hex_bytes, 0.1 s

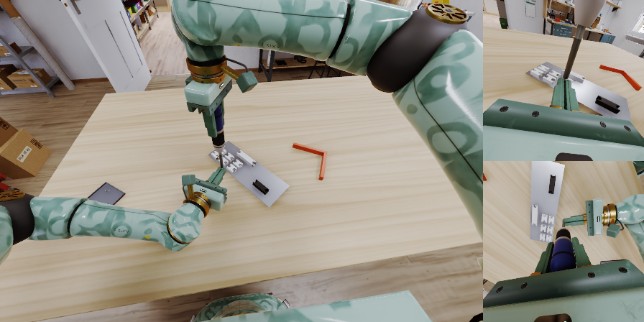R -61 271 326, 0 100 1, -34 1 -94, 33. L -65 448 318, 36 20 91, 93 0 -36, 2. Base. Camera 520, 0 78 63, 100 0 0

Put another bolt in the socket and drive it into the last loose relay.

8008007F37FE80481CCA8800800800800800800FFF800800800
